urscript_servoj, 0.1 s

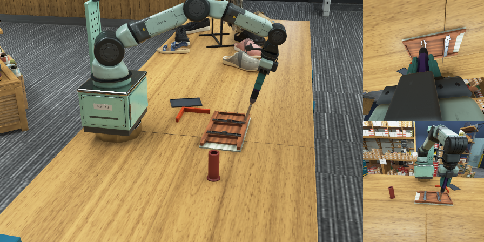R joints -22 62 -16 53 18 82 8, 567 139 206, -27 1 -96, -2 -100 0, 27. Camera 688 -1697 901, -21 88 -43, 97 23 -1
servoj([-0.3779, 1.0861, -0.2792, 0.9289, 0.3133, 1.4246, 0.1452])
rq_move(181)

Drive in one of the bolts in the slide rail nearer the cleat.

servoj([-0.3819, 1.0763, -0.2788, 0.9516, 0.3133, 1.4131, 0.1434])
rq_move(254)
